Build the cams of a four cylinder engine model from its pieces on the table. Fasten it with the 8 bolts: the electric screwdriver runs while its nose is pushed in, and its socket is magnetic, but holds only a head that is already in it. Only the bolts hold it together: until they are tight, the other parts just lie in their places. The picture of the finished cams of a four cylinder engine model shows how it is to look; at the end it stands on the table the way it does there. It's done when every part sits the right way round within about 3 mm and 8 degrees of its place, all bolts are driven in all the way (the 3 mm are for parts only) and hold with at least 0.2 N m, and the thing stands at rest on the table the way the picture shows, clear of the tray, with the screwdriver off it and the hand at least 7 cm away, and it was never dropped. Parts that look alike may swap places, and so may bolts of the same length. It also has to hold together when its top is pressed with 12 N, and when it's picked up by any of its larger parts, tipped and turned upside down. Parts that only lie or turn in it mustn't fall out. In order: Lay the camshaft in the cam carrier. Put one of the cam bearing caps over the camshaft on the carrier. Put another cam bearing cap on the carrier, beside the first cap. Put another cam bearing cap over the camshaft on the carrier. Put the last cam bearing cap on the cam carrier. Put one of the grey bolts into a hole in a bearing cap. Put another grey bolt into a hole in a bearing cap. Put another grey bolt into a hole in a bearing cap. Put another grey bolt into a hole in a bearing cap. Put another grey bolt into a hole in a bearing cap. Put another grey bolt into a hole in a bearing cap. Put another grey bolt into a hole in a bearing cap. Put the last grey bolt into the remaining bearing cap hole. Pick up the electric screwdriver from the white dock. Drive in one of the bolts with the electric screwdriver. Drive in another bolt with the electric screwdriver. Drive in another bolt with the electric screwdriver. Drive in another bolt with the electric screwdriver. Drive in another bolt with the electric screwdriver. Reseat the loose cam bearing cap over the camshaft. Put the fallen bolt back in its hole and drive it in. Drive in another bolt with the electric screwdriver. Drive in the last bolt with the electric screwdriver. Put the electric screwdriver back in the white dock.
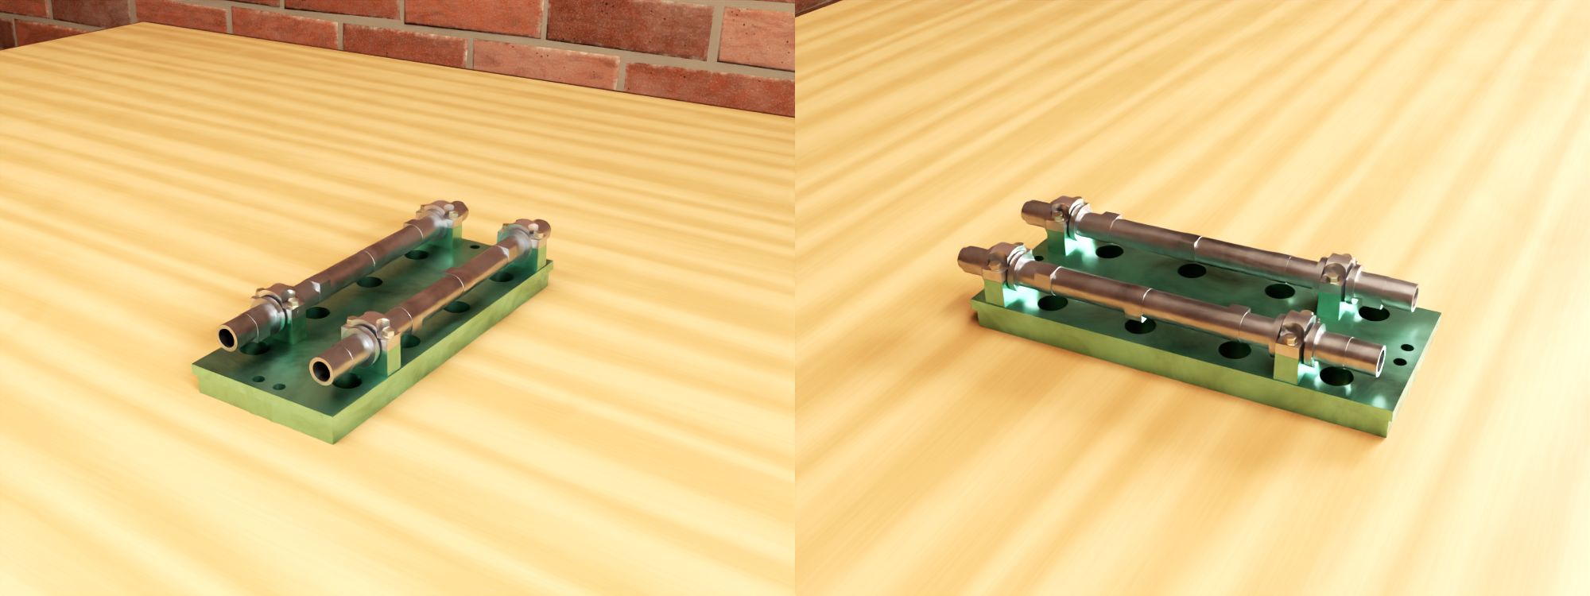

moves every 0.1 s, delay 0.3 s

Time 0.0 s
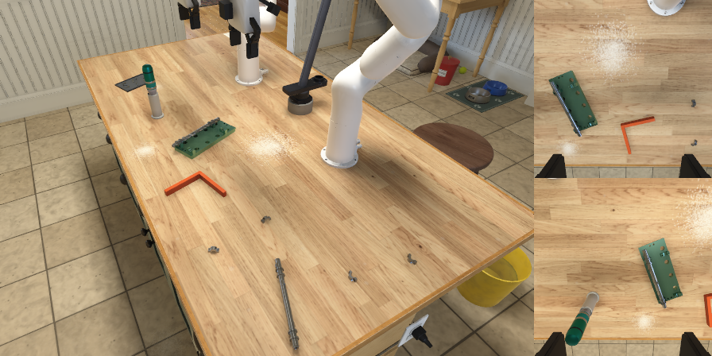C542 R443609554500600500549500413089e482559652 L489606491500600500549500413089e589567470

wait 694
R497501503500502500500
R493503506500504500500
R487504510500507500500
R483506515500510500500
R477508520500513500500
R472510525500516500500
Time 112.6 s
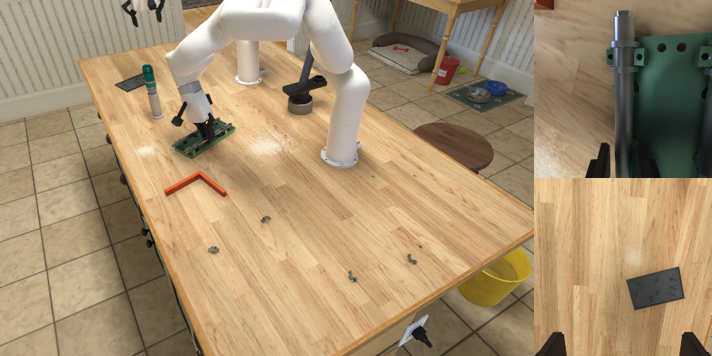C542 R385635632500600500417500444089e488561658 L454690514529592475428538558022e518576491

L495500492510500512500
L494500491510500513500
L495499491510500513500
L495499493509500511500
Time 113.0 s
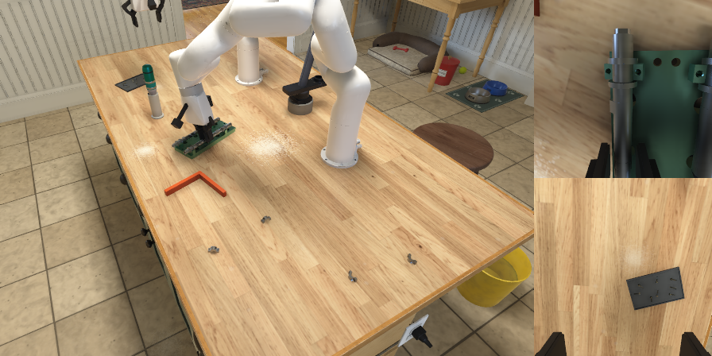C542 R385635632500600500417500444089e488561658 L452690512518597486424523561022e524572488

L496500493508500509500
L498500495506500507500
L498500497503500505500
hold
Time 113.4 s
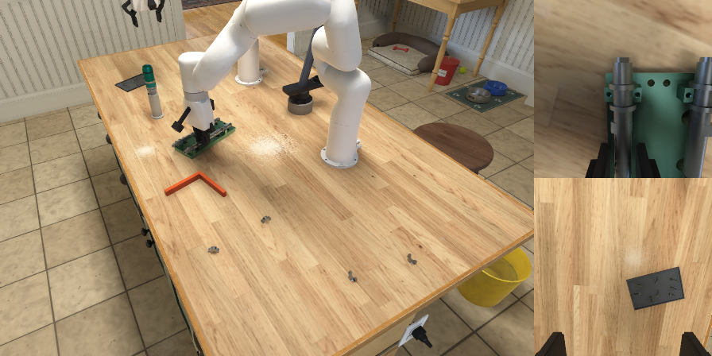C542 R385635632500600500417500444089e488561658 L450690508502600498422503563022e531567485

L500500499
hold
L500500500501500500478
L500500500
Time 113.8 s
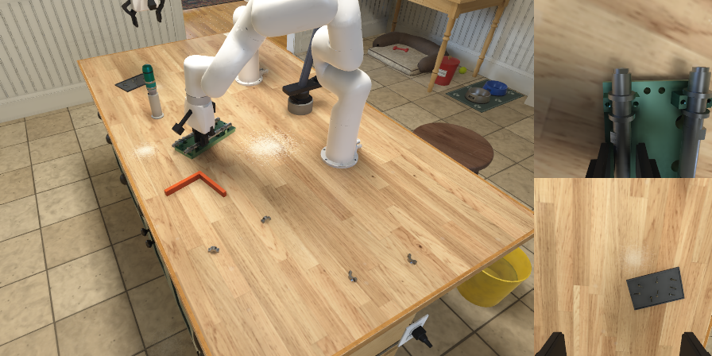C542 R385635632500600500417500444089e488561658 L449690507493600505423491563022e534566484

hold
hold
hold
hold
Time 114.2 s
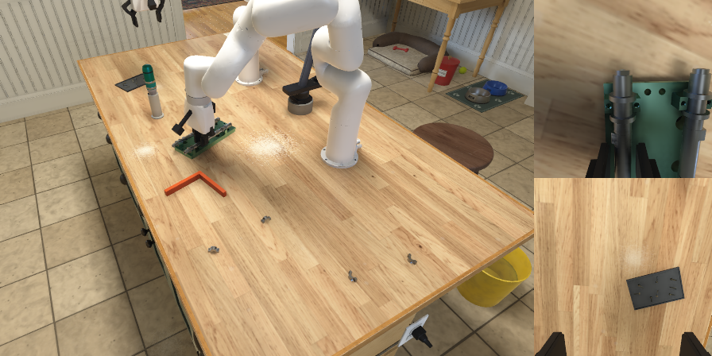C542 R385635632500600500417500444089e488561658 L449690507493600506423491563022e534566484

hold
hold
L500500500499500499500
L500500500498500498500
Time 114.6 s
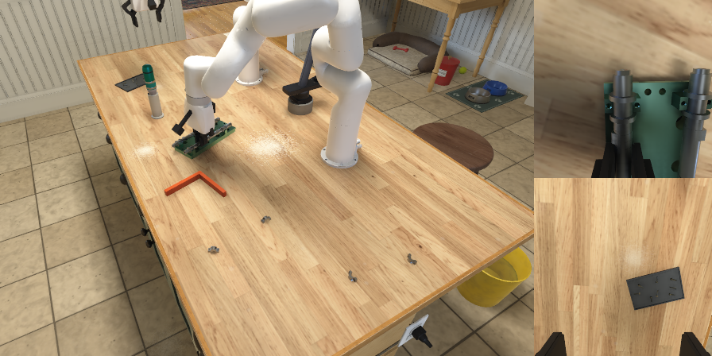C542 R385635632500600500417500444089e488561658 L449690507493600506423491563014e534566484

L500500501497500497500
L500500501495500494500
L499499501493500492500
L499499501492500490500
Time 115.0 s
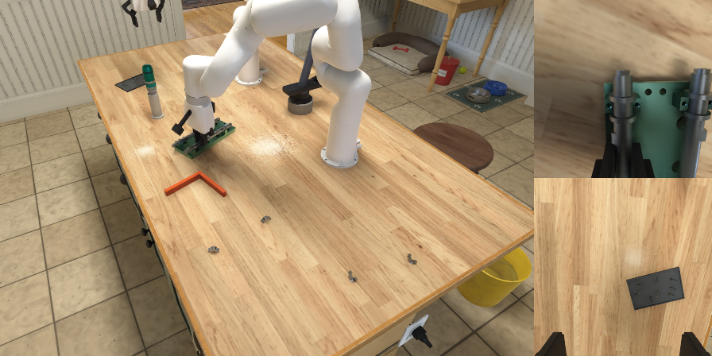C542 R385635632500600500417500444089e488561658 L449690507495600505423493563014e533567484

L499500501491500488500
L499500501491500488500
L499500501491500489500
L500500501491500489500
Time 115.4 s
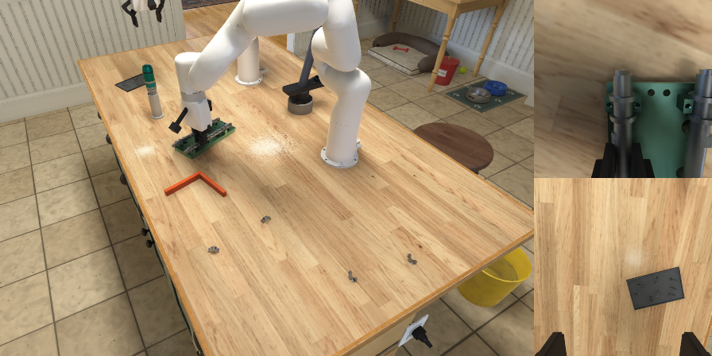C542 R385635632500600500417500444089e488561658 L448690507506600495423508563014e528569486

L500501501493500491500
L500501501495500494500
L500501501497500496500
hold
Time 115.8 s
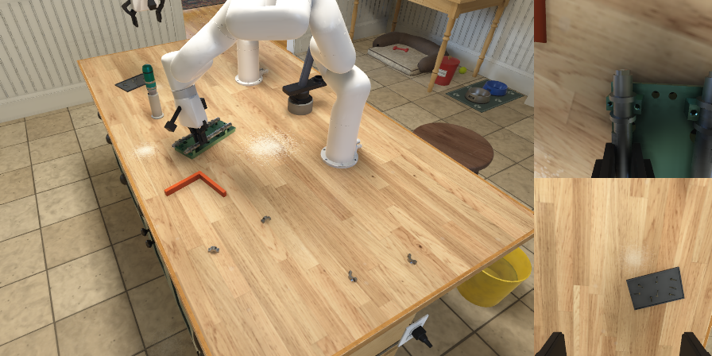C542 R385635632500600500417500444089e488561658 L448690507523596481426530560014e519575488

hold
hold
hold
hold
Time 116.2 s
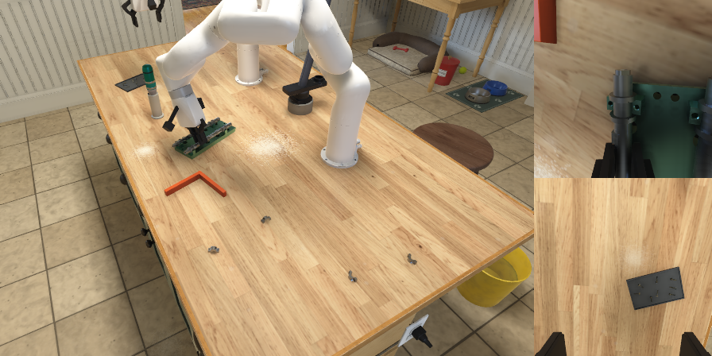C542 R385635632500600500417500444089e488561658 L448690507529593476428538558014e516578489

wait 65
L500501500500500500514
L500501500500500500508
hold
hold
hold
hold
hold
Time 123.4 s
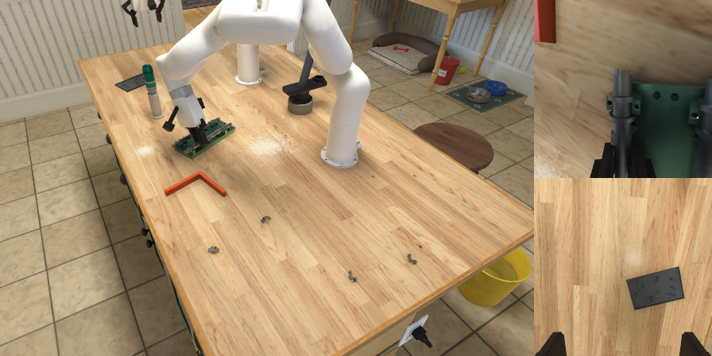C542 R385635632500600500417500444089e488561658 L448690508529593477428538558020e516578489

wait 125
L500499500
L500497501
L499494501
L498490501501501500500
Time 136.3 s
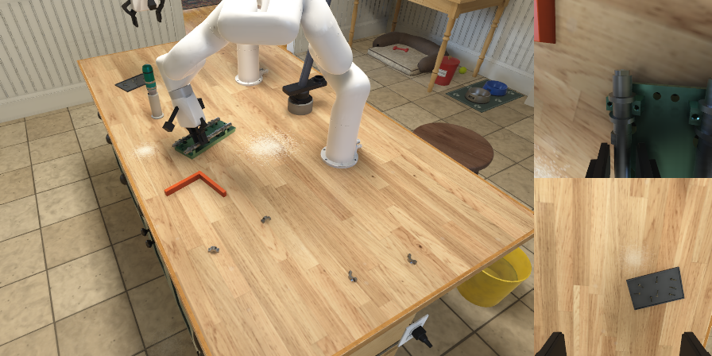C542 R385635632500600500417500444089e488561658 L448690507529593476428537558023e516578489

L499488499501502500500
L500486495502504500505
L504487490504507499500
L508489484505509498503
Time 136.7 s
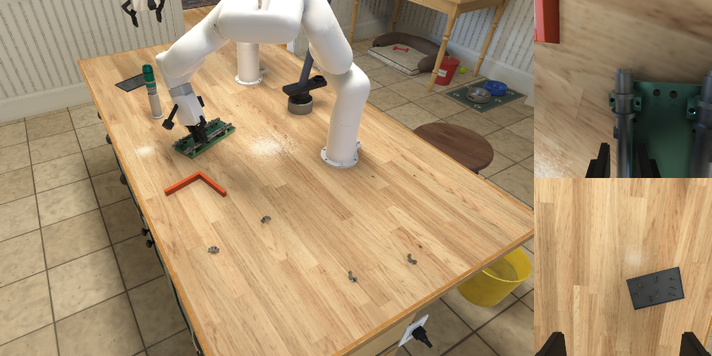C542 R385635632500600500417500444089e488561658 L448688508529593477428537559023e517577490

L511491480507511498500
L513494474508513498505
L513496470509515498500
L514497472509516498504
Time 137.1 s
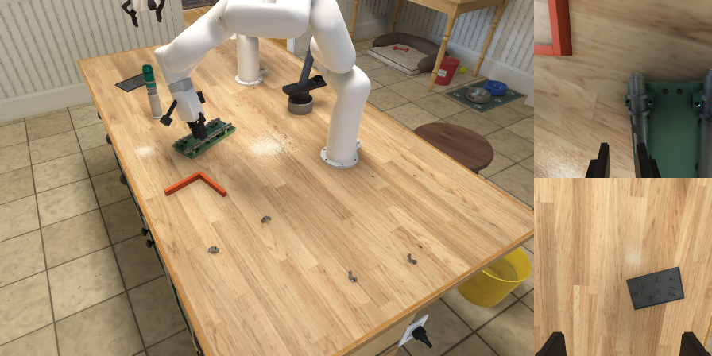C542 R385635632500600500417500444089e488561658 L449682504528594479435535567023e521573488

L515496471508516499500e521490492
L516496470508516500500
L515497470508516500500
L514496470508516500503
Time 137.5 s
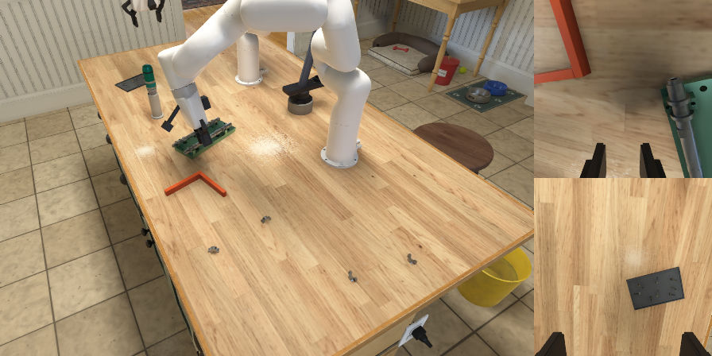C542 R385635632500600500417500444089e488561658 L455680492527595485453527584029e530568484

L516497469508516500500
L515497470507516502500
L516497470507517502500
L515497469506517502503
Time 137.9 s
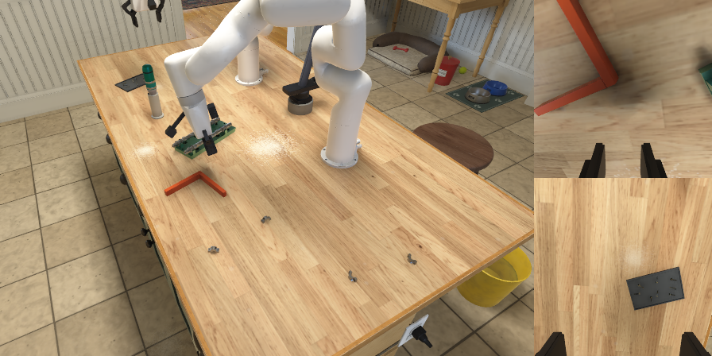C542 R385635632500600500417500444089e488561658 L461678478524597490475516596033e539564483

L515497469506517502500
L516497470506517502500
L516496469505517502500
L515496470504517503500
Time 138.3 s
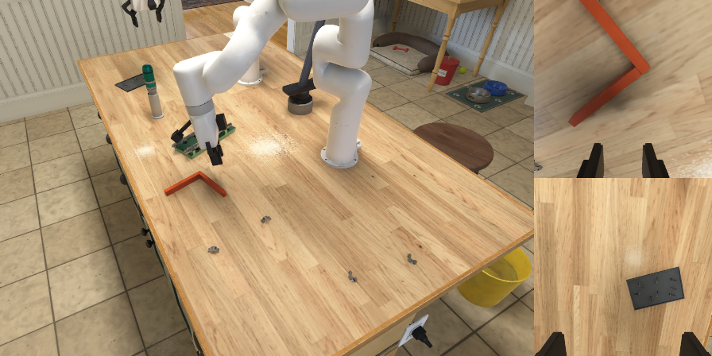C542 R385635632500600500417500444089e488561658 L467677467519598494497506600034e546562484

L515496469504517503500
L515497470504517503503
L516496469503517504500
L516497470503518504500
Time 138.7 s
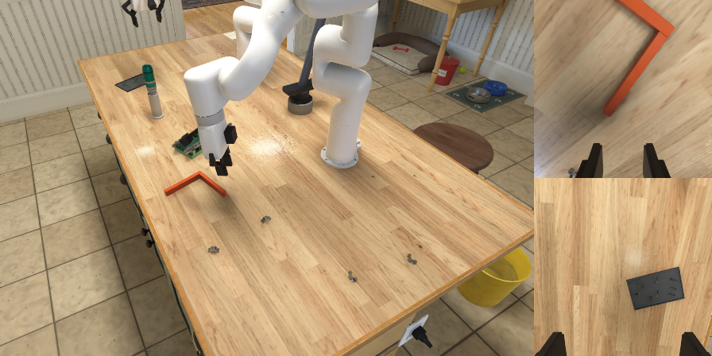C542 R385635632500600500417500444089e488561658 L474675451514599498526498596035e551560486

L515496469502518504500
L514497469501517503500
L514497469501517503500
L514498471501517504500
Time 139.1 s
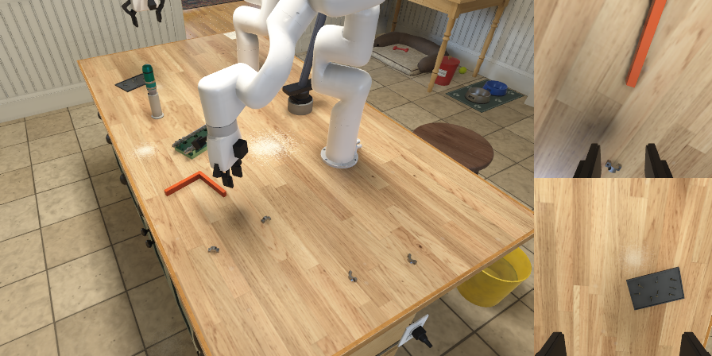C542 R385635632500600500417500444089e488561658 L481674438508600500551495586038e554560487

L514500473500516504500
L511505479499513502500
L509508483499510502500
L507508487500507501500
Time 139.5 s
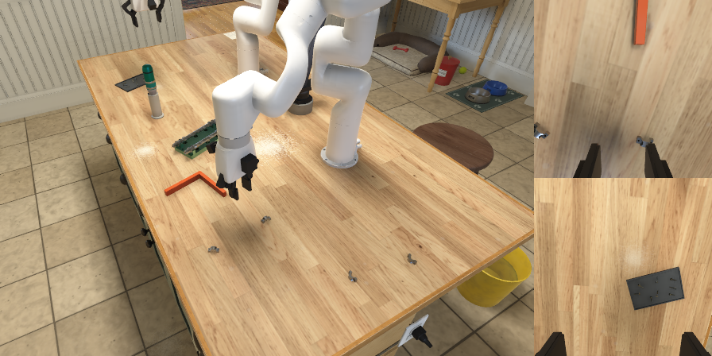C542 R385635632500600500417500444089e488561658 L487672424503600501572497569038e555560485

L504508493500504501500
L501508497
L500506499
hold
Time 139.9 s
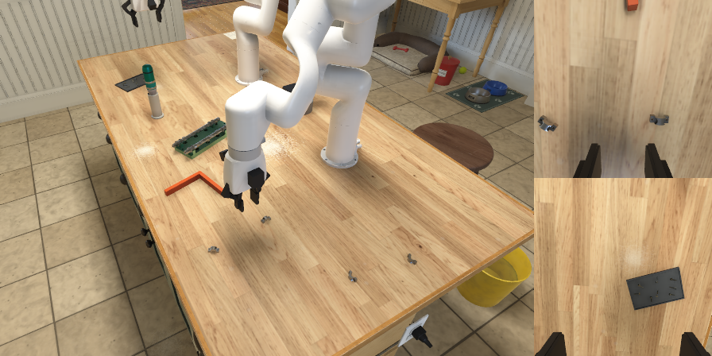C542 R385635632500600500417500444089e488561658 L491675416500600500582500557038e555560482

hold
hold
L500500500
hold
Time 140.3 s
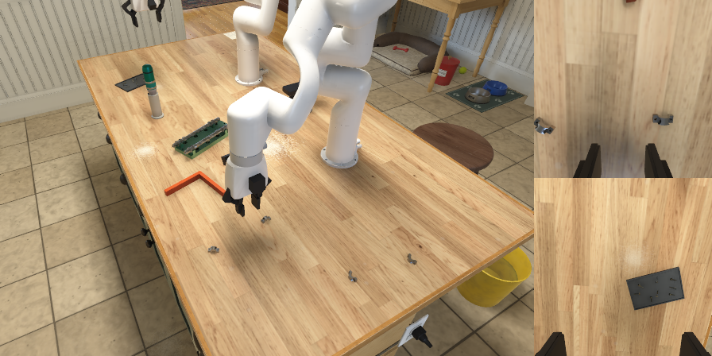C542 R385635632500600500417500444089e488561658 L492678415499600500583501556038e554561480

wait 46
L502502501
L504504503
L508507505
L511510507
L515514510
L515515511500501500500
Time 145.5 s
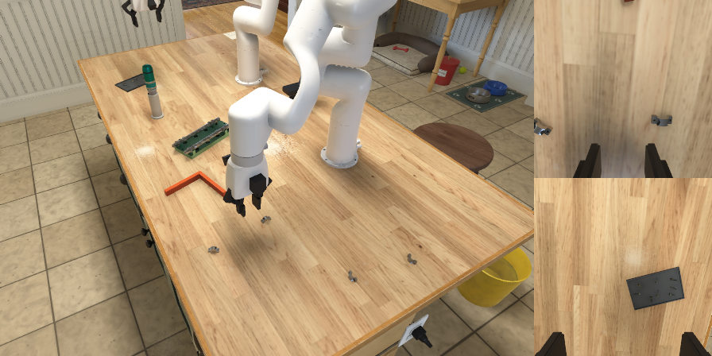C542 R385635632500600500417500444089e488561658 L492678416499600500583501556038e554561480

L515516510
L513516509
L510516508
L507516506
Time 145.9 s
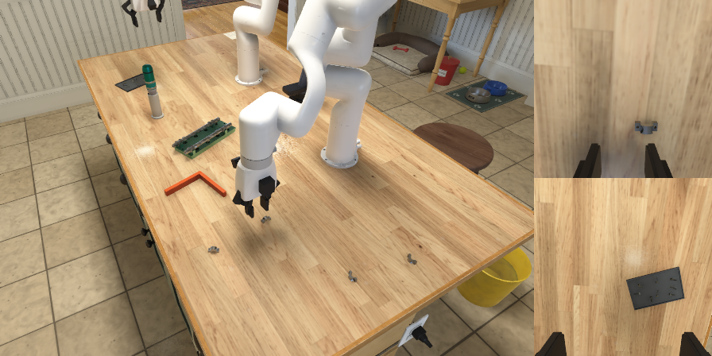C542 R385635632500600500417500444089e488561658 L498684420499600500583500555038e555560482

L504515503
L502513501
L500510500
L500508500
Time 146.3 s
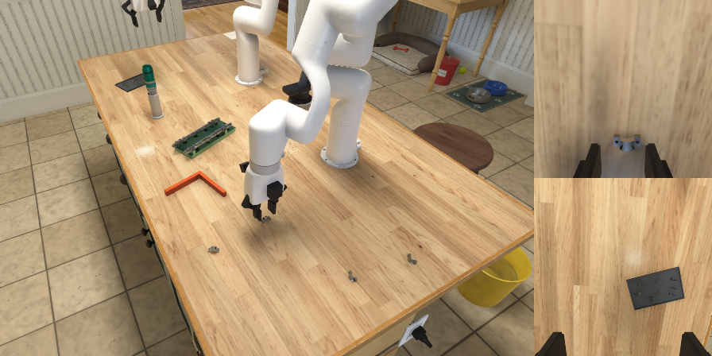C542 R385635632500600500417500444089e488561658 L502690423499600500583500555038e555561480

L500505500
hold
L500501500
L500501500500500499462
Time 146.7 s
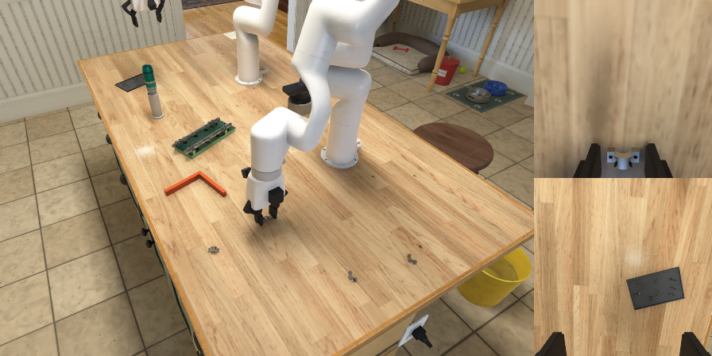C542 R385635632500600500417500444089e488561658 L503695423500600500583500555038e554562476

hold
hold
hold
hold
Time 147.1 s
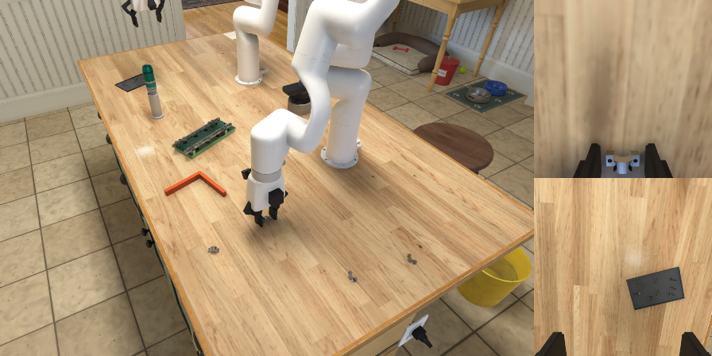C542 R385635632500600500417500444089e488561658 L503697423500600500583500555038e553562476

hold
hold
hold
hold
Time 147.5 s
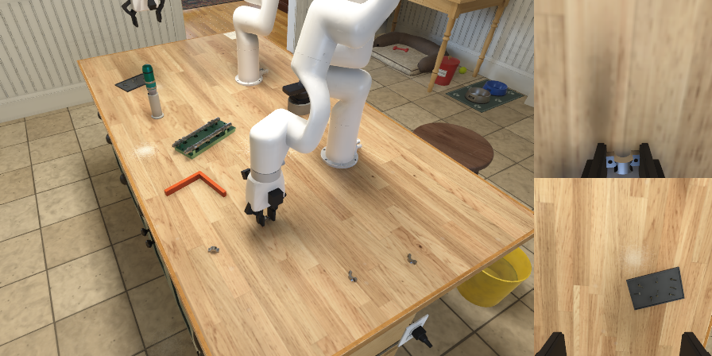C542 R385635632500600500417500444089e488561658 L503696423500600500583500555028e553562476

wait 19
L500499500
L500497500
L499495501
L498493502500498500500
L496490504500496500500
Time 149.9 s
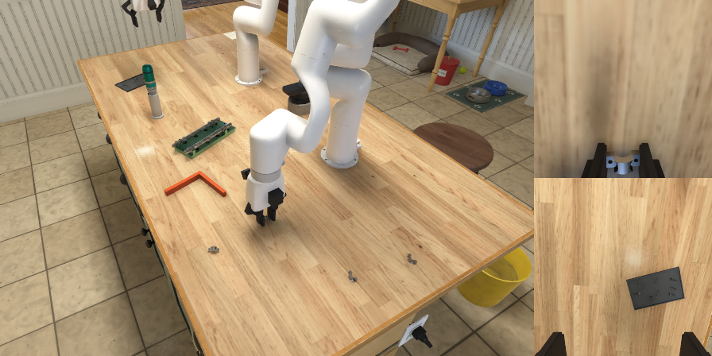C542 R385635632500600500417500444089e488561658 L503696423500600500583500555028e553562476

L492489508500494500500
L488491514500491500500
L484492519500487500500
L482494522500484500500
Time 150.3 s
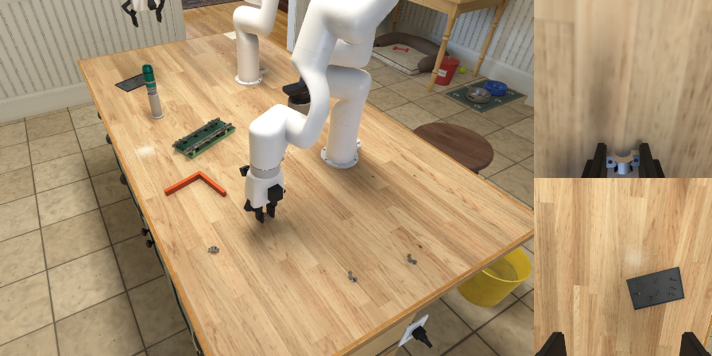C542 R385635632500600500417500444089e488561658 L502693424500600500582500558028e554561479

L480495523500483500500
L479496524501482500500
L478496524501482500500
L477496526500482500500
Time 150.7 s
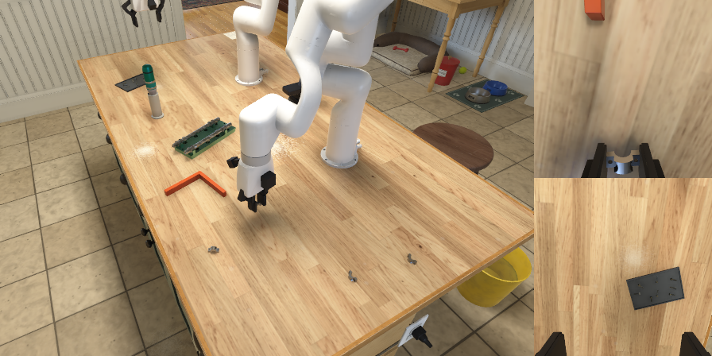C542 R385635632500600500417500444089e488561658 L496689432500600500569500572028e555560484

L477496525500481500500
L477495525500481501500
L479496525500481500500
L479496526500482500500
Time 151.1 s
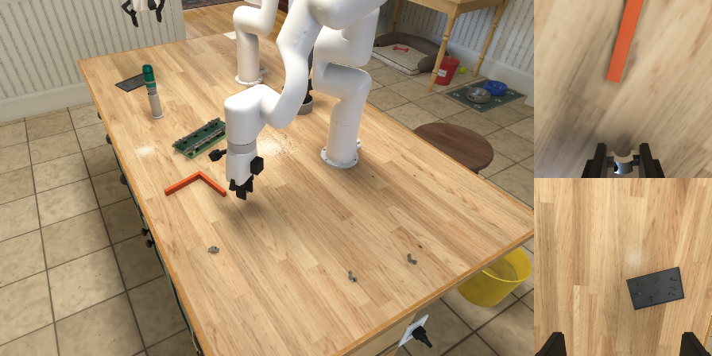C542 R385635632500600500417500444089e488561658 L487688443500600500547499588028e553560486

L478495525500482500500
L478496525501482500500
L478497526501482500500
L479496524500482500500
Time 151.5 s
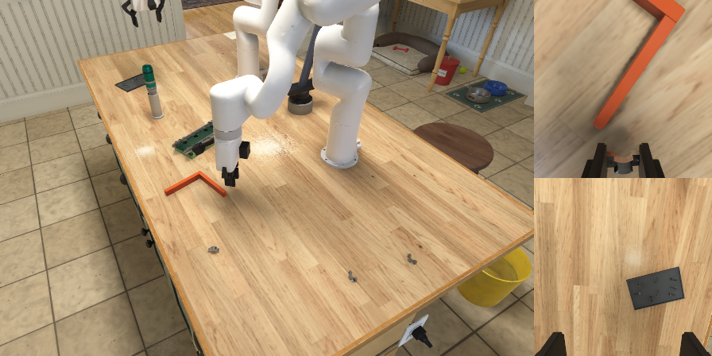C542 R385635632500600500417500444089e488561658 L477686454500600500520500598028e552560488

L477495525500481500500
L479496524500481500500
L479496524500482500500e491503493
L478496525500482500500
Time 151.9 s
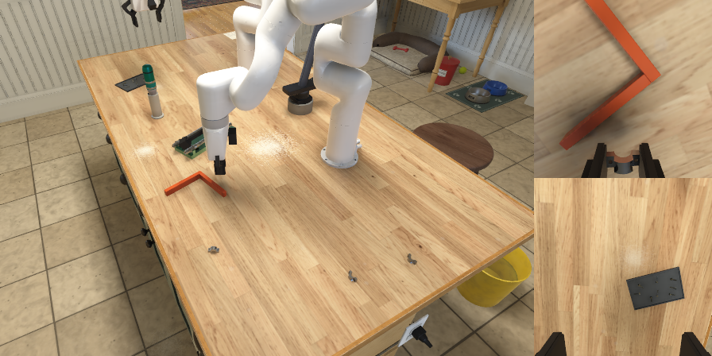C542 R385635632500600500417500444089e488561658 L467684466500600501491499600028e549561487

L478496525500481500500
L478497525500481500500
L478497525500481500500
L479497525500482500500
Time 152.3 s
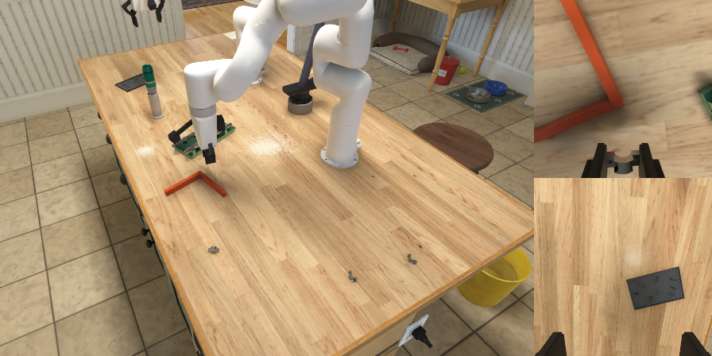C542 R385635632500600500417500444089e488561658 L459683475500600501467500594028e545562485

L480497524500483500500
L482500521500484500500
L484503518500487500500
L489507513500491500500
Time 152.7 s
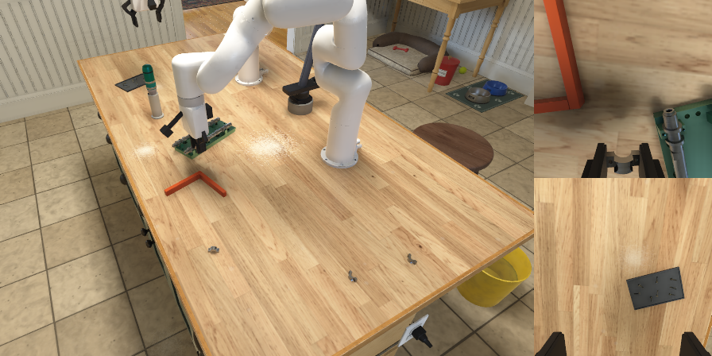C542 R385635632500600500417500444089e488561658 L449681488500600501439500579028e538564484

L492509509500494501500
L496509506500496501500
L498507502
L499505500
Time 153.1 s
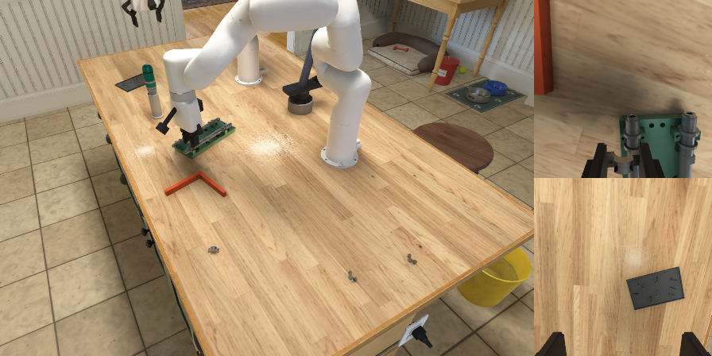C542 R385635632500600500417500444089e488561658 L442682496501600501424500565028e532567483

L500502499
hold
hold
hold
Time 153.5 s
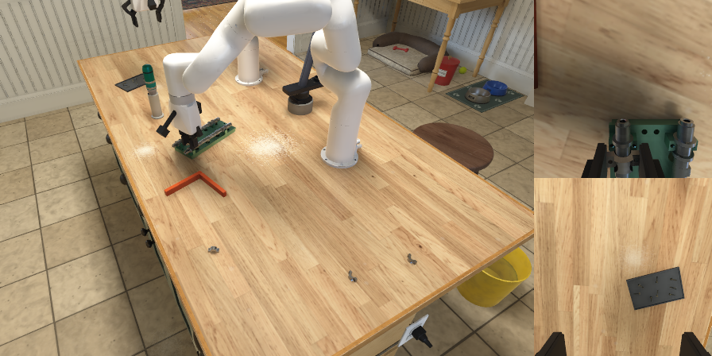C542 R385635632500600500417500444089e488561658 L441686497500600501422500562028e529569483

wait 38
L500501500501501500500
L500501500501502501500
L501503501502502502500
hold
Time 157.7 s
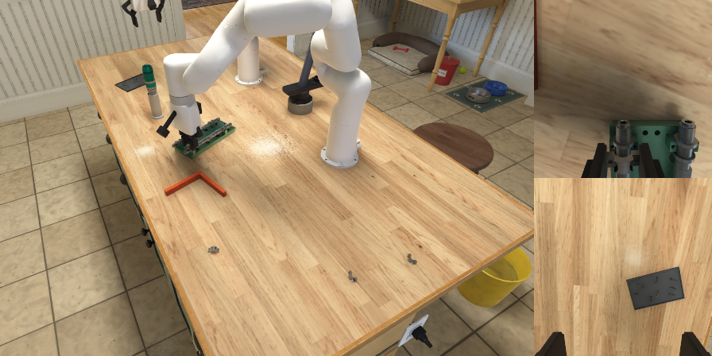C542 R385635632500600500417500444089e488561658 L441686497500600501422499563028e529569483

L500502500
L499502500
L500504500
L500503500
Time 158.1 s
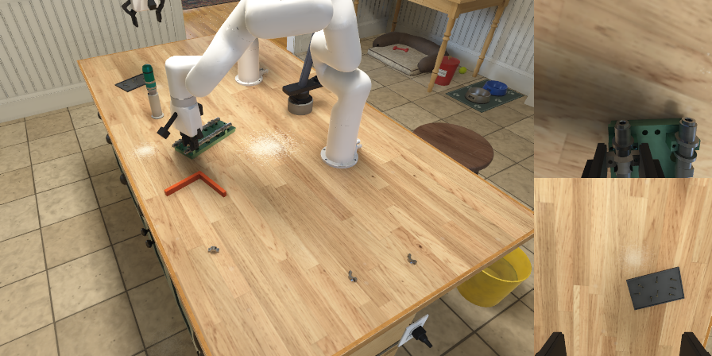C542 R385635632500600500417500444089e488561658 L441687497498600503424497564028e530569483

L500504500
L500504500
L500503500
L500501500
